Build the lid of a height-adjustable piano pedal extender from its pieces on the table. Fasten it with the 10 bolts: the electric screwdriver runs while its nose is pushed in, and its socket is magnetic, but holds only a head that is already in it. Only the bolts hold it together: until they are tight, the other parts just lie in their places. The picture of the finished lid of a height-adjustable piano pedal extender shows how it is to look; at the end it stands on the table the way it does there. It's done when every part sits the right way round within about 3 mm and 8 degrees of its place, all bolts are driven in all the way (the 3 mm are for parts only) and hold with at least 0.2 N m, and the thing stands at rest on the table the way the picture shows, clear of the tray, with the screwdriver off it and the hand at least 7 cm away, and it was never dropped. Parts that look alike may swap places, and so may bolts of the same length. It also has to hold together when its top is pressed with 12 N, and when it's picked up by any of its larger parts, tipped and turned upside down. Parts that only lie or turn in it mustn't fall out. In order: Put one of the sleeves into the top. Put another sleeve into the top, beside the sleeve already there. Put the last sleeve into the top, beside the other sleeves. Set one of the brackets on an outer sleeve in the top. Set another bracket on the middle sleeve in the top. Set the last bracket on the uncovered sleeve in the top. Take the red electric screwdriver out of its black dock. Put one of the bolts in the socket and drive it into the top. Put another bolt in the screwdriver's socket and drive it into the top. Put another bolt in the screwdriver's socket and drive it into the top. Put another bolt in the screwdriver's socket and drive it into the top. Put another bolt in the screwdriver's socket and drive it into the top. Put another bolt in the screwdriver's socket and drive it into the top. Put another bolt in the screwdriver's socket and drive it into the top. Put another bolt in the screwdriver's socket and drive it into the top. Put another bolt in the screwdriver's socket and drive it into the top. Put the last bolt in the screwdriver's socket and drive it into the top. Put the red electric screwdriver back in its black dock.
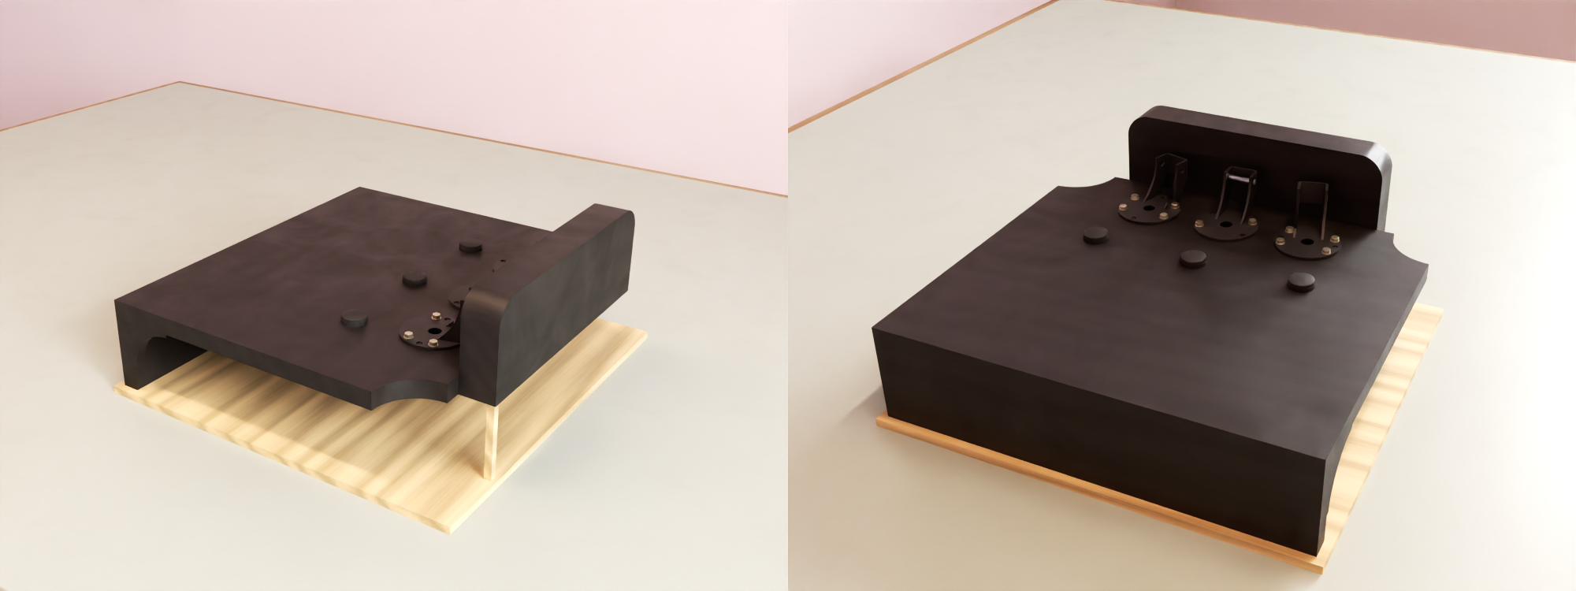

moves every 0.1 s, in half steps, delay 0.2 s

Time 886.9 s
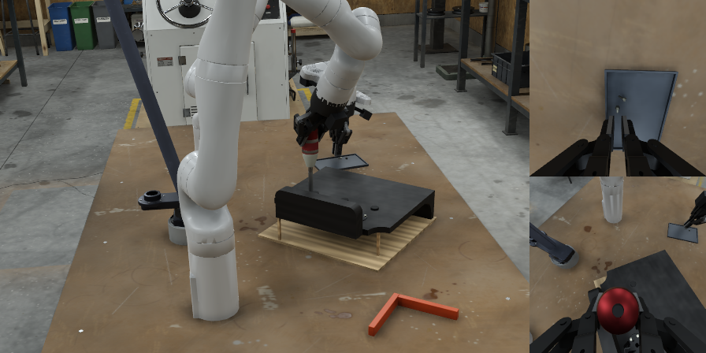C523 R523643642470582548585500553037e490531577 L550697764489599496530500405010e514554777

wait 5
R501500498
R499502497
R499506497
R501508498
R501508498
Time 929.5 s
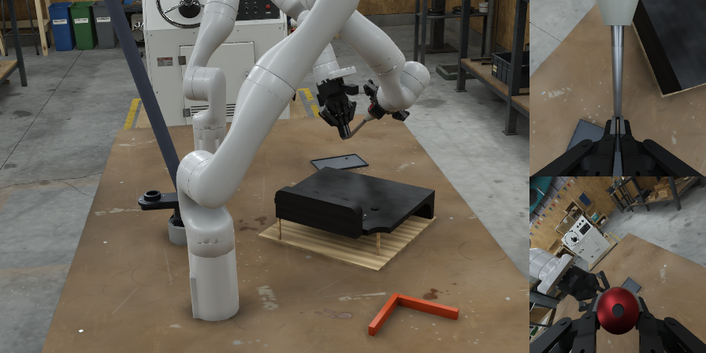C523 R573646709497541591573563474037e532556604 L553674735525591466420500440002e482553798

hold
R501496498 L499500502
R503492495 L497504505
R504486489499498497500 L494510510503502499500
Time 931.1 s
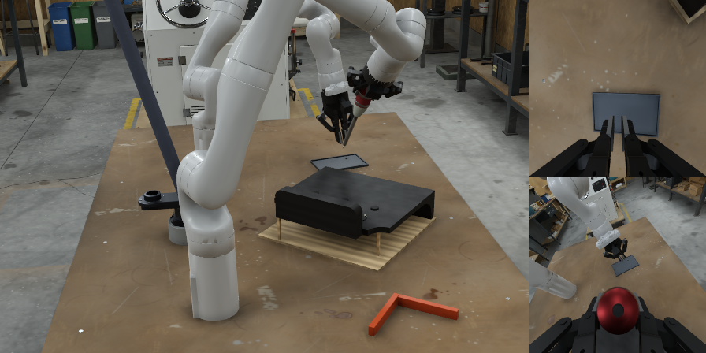C523 R559629681485561578595530495037e511539589 L554683753515599498404515475010e494549785

R438486430489468480500 L513516537528524511500
R439492429489468482500 L512520535527524513500
R439496433491466483500 L509524528525522512500
R437502437490466485500 L506528517522518510500
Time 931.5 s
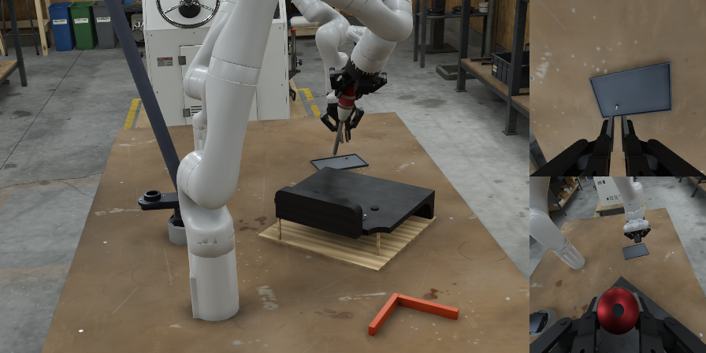C523 R546625666479570568598515515037e499533582 L556686761510598516401510497010e504551781

R440510440490466485500 L504532509516514509500
R447520444492468486500 L501532505510510506500
R459534456494472490500 L501528503
R471546470495478493500 L500518500
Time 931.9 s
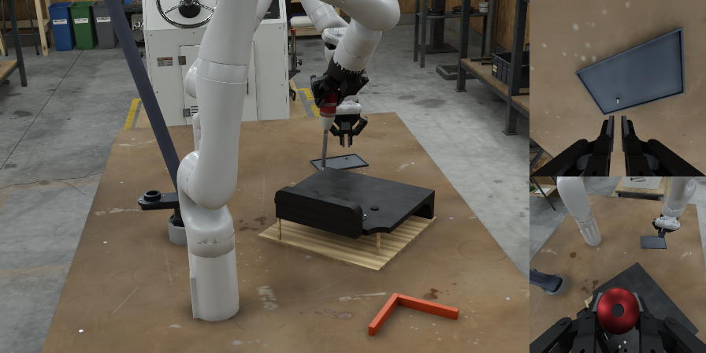C523 R534625653473578557593505537037e490531577 L558692766505595530401501512010e516556777

R481550485496484495500 L500510500
R489542496 L501504498
R497528501
R500516500
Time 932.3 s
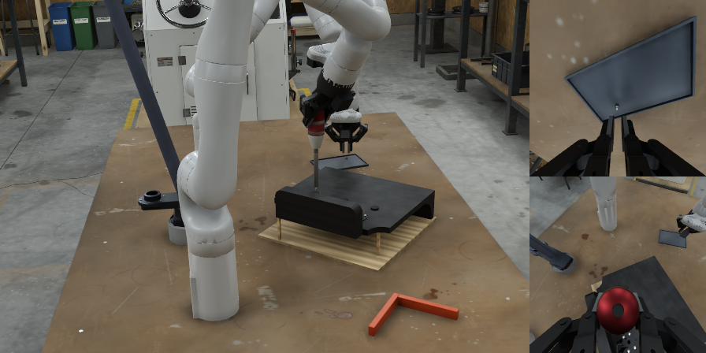C523 R527634646469581550585500552037e489530577 L558696766505595532401500514010e520559776

R502506501
R500504500
hold
R500498500
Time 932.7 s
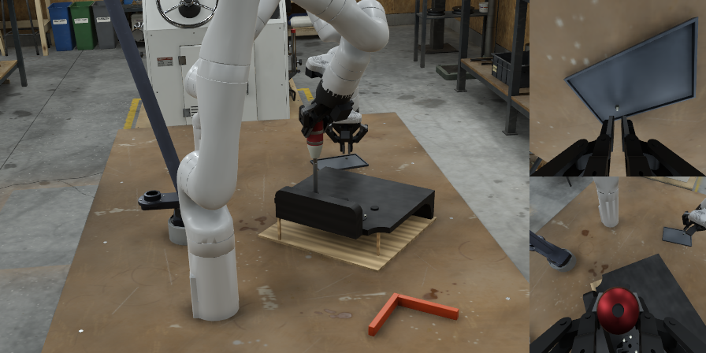C523 R526639646469582549585500553037e492531578 L558696766505595532401500514010e520559776

hold
hold
R500498500
hold
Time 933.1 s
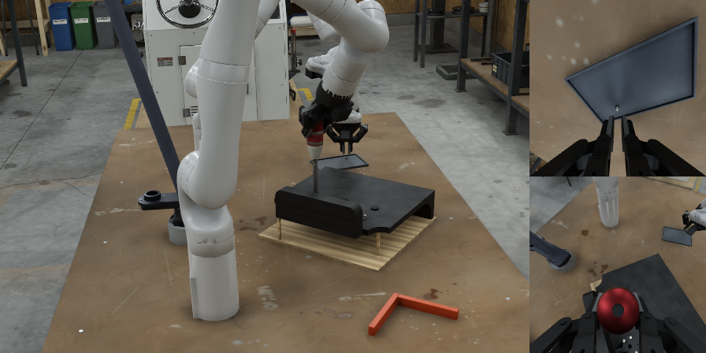C523 R526639646469582549585500553037e492531578 L558696766505595532401500514010e520559776

hold
hold
hold
hold
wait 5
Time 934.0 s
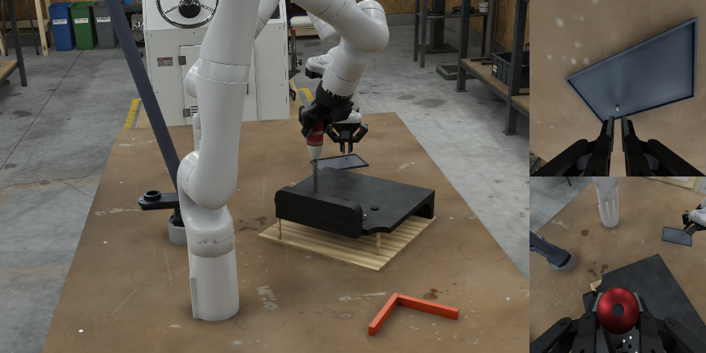C523 R526639646469582549585500552037e492531578 L558696766505595532401500514010e520559776

hold
hold
hold
hold
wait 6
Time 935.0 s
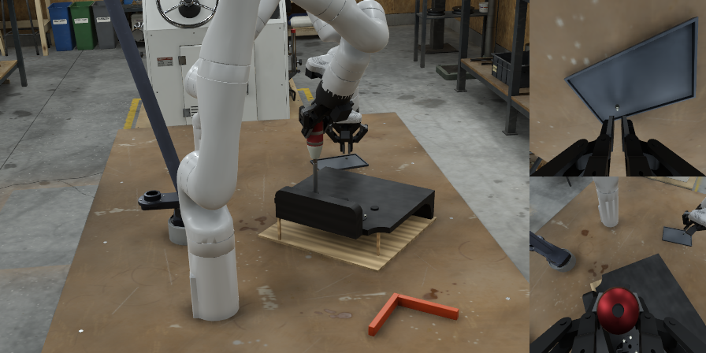C523 R526639646469582549585500552037e492531578 L558696766505595532401500514010e520559776

hold
hold
hold
hold
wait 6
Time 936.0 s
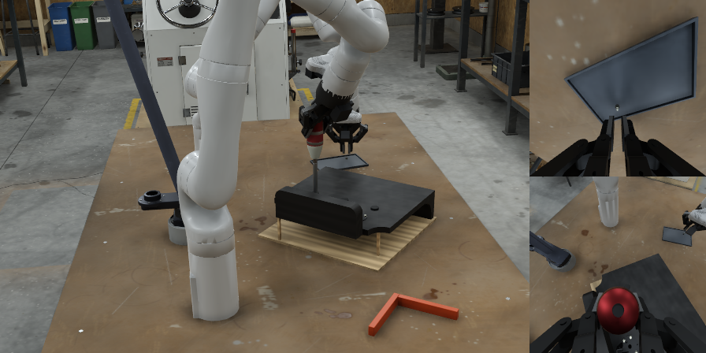C523 R526639646469582549585500552037e492531578 L558696766505595532401500514010e520559776

hold
hold
hold
hold
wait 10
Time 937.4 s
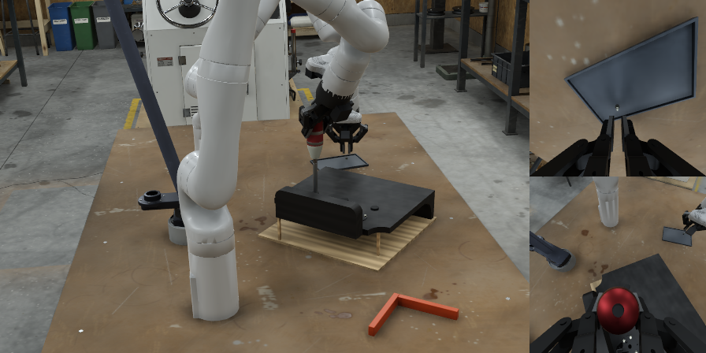C523 R526639646469582549585500552037e492531578 L558696766505595532401500514010e520559776

R500500500
R500502500
R501504498
R503504499
R503504499
